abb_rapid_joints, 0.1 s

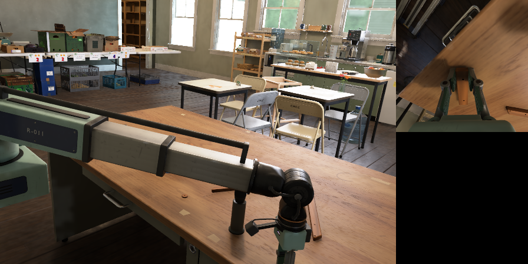R joints 56 83 161 177 1 -83 -16, 500 -655 17, 1 0 -100, 64 77 1, 24. Torso joints 610. Base. Camera -144 -962 578, 68 67 -31, 71 -70 6
MoveAbsJ [55.6,83.1,161.1,177.2,0.6,-82.7,-16.0], vmax, fine, tool0;
g_MoveTo 24.2;
Set_torso [610.0];
Set_base [0.0,0.0,0.0];

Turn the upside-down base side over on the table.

MoveAbsJ [55.6,83.1,161.6,177.8,0.1,-82.9,-16.0], vmax, fine, tool0;
g_MoveTo 38.3;
